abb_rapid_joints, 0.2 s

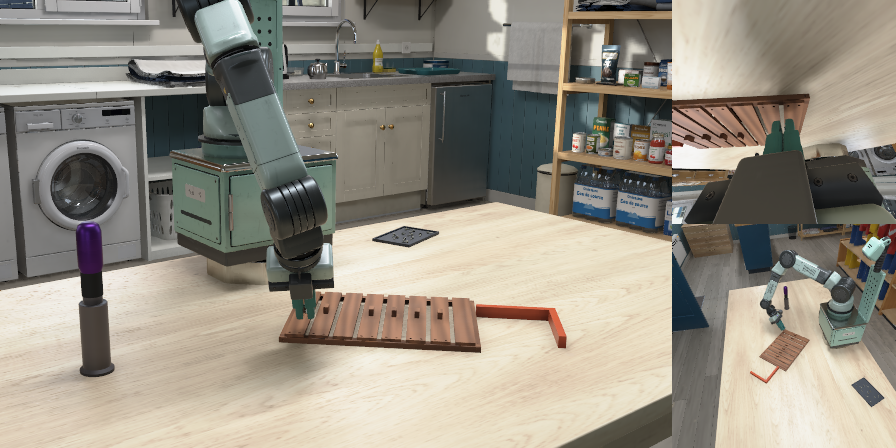R joints 40 63 23 98 -12 54 23, 363 -140 815, -41 37 -83, -60 -80 -7, 6. Camera 1345 -839 1243, -77 59 -24, 61 79 1
MoveAbsJ [39.7,63.4,22.8,97.5,-11.7,54.4,22.6], vmax, fine, tool0;
g_MoveTo 5.9;

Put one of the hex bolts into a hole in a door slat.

MoveAbsJ [41.2,64.8,20.5,95.6,-10.6,55.1,25.1], vmax, fine, tool0;
g_MoveTo 0.5;
